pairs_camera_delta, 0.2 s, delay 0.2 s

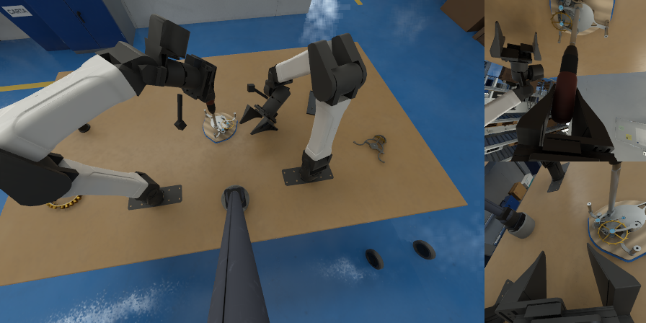R 19 -137 632, -61 74 29, -54 -65 53, 75. L -112 -217 531, 44 -30 85, -81 -54 23, 34. Camera 621, 0 -39 -92

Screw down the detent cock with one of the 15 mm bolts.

R: rotation rx=+0.0 ry=+0.0 rz=+0.1 | L: position x=+0 y=+0 z=+0 grip=-10
